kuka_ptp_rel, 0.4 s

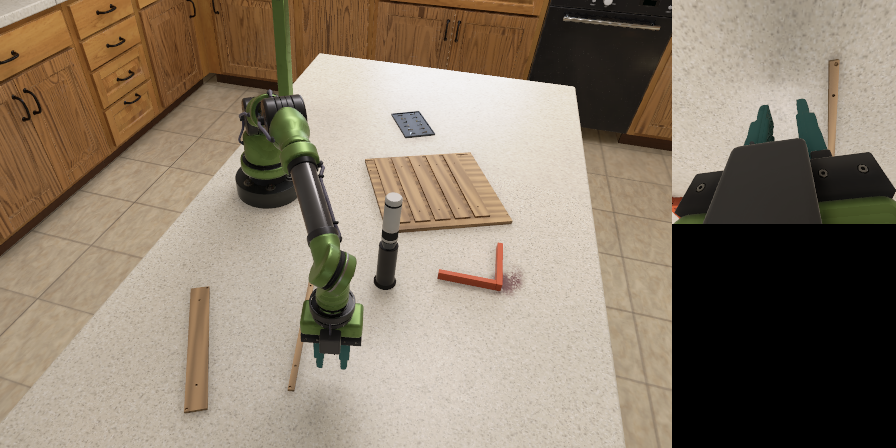R joints 56 58 0 51 -23 83 -3, 324 -479 58, 0 0 -100, -98 -22 0, 29. Camera 465 -931 772, -22 72 -66, 95 30 1

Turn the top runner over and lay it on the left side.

PTP_REL {A1 1.82, A2 5.20, A3 -11.77, A4 -5.86, A5 10.40, A6 2.27, A7 -10.94}
